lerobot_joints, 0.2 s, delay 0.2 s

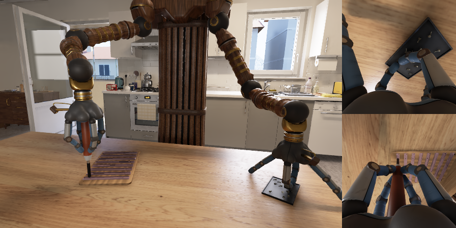R joints 35 74 -107 74 79 -69 -106, 759 -213 139, -1 1 -100, -86 51 1, 22, tips 0 -25 178, 19 0 178, 0 17 178, -22 -1 178. L joints 67 29 -61 74 22 -86 139, 627 537 3, 4 6 -100, 85 -53 0, 4, tips 0 12 162, 146 0 158, 0 -12 162, -147 0 157. Torso joints 496. Base. Camera 1362 241 408, -96 -21 -20, -22 98 1
{"right_j1.pos": 35.0, "right_j2.pos": 73.9, "right_j3.pos": -107.3, "right_j4.pos": 74.3, "right_j5.pos": 79.0, "right_j6.pos": -69.3, "right_j7.pos": -105.7, "right_grip.pos": 11, "right_thumb_x.pos": 0.0, "right_thumb_y.pos": -24.8, "right_thumb_z.pos": 177.8, "right_index_x.pos": 19.3, "right_index_y.pos": -0.5, "right_index_z.pos": 178.4, "right_middle_x.pos": 0.0, "right_middle_y.pos": 17.1, "right_middle_z.pos": 178.0, "right_ring_x.pos": -21.9, "right_ring_y.pos": -0.7, "right_ring_z.pos": 178.2, "left_j1.pos": 66.5, "left_j2.pos": 28.6, "left_j3.pos": -61.3, "left_j4.pos": 74.5, "left_j5.pos": 21.9, "left_j6.pos": -86.2, "left_j7.pos": 139.1, "left_grip.pos": 2, "left_thumb_x.pos": 0.0, "left_thumb_y.pos": 11.6, "left_thumb_z.pos": 162.4, "left_index_x.pos": 145.8, "left_index_y.pos": 0.0, "left_index_z.pos": 157.5, "left_middle_x.pos": 0.3, "left_middle_y.pos": -12.1, "left_middle_z.pos": 162.3, "left_ring_x.pos": -147.0, "left_ring_y.pos": 0.3, "left_ring_z.pos": 156.5, "t1.pos": 495.7, "forward.pos": 0.0, "left.pos": 0.0, "turn_left.pos": 0.0}

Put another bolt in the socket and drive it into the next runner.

{"right_j1.pos": 35.0, "right_j2.pos": 73.9, "right_j3.pos": -107.3, "right_j4.pos": 74.3, "right_j5.pos": 79.0, "right_j6.pos": -69.4, "right_j7.pos": -105.7, "right_grip.pos": 4, "right_thumb_x.pos": -4.0, "right_thumb_y.pos": 4.1, "right_thumb_z.pos": 159.8, "right_index_x.pos": -19.8, "right_index_y.pos": -2.4, "right_index_z.pos": 148.4, "right_middle_x.pos": 1.0, "right_middle_y.pos": -20.0, "right_middle_z.pos": 150.0, "right_ring_x.pos": 17.1, "right_ring_y.pos": -5.7, "right_ring_z.pos": 150.2, "left_j1.pos": 66.7, "left_j2.pos": 28.3, "left_j3.pos": -61.5, "left_j4.pos": 74.7, "left_j5.pos": 21.4, "left_j6.pos": -85.8, "left_j7.pos": 139.1, "left_grip.pos": 0, "left_thumb_x.pos": 0.0, "left_thumb_y.pos": 8.8, "left_thumb_z.pos": 162.2, "left_index_x.pos": 146.4, "left_index_y.pos": 0.0, "left_index_z.pos": 157.5, "left_middle_x.pos": 0.3, "left_middle_y.pos": -8.4, "left_middle_z.pos": 162.2, "left_ring_x.pos": -146.8, "left_ring_y.pos": 0.1, "left_ring_z.pos": 157.4, "t1.pos": 495.6, "forward.pos": -0.1, "left.pos": 0.1, "turn_left.pos": 0.0}
